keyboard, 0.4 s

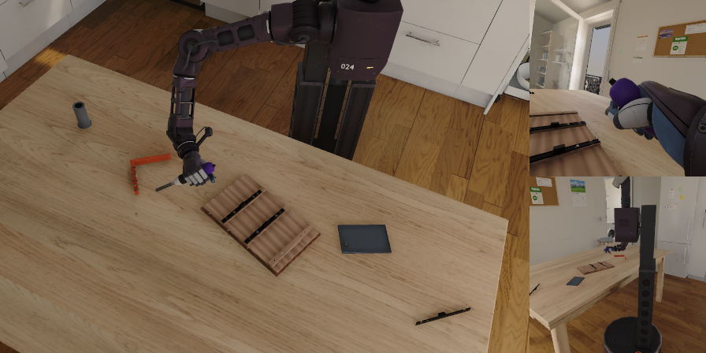R -95 1097 819, 59 61 -53, -11 -59 -80, 0, tips 30 51 88, 16 30 65, 4 29 64, -7 25 61, -18 24 58. Base. Camera 1208, 4 79 62, 100 -6 0

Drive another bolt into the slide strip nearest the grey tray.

> a19 f49 w58 i5 q10 j15
